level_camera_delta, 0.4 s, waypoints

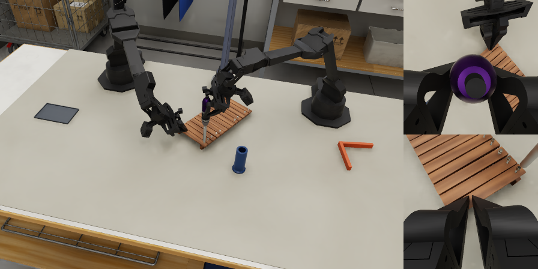R -31 852 924, 61 77 20, 31 1 -95, 4. L 44 716 865, -43 90 -3, -5 0 100, 30. Camera 887, 3 69 73, 100 -4 0

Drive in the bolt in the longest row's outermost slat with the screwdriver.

R500500500500500500500 L500507500500500500495
